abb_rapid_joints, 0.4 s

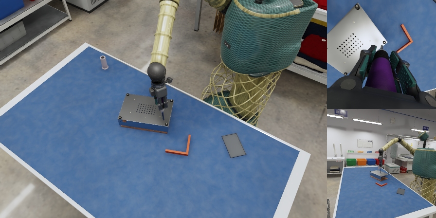R joints 129 -7 42 81 -26 -57 -130, 751 211 1035, -5 8 -100, 2 100 8, 35. Torso joints 641. Base. Camera 1093 976 2132, -25 -54 -81, -90 43 -1
MoveAbsJ [129.1,-7.1,41.8,80.8,-26.2,-56.7,-130.1], vmax, fine, tool0;
g_MoveTo 34.8;
Set_torso [640.7];
Set_base [0.0,0.0,0.0];

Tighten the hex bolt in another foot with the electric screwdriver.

MoveAbsJ [130.1,-8.2,43.7,83.7,-31.0,-55.3,-137.5], vmax, fine, tool0;
g_MoveTo 25.1;
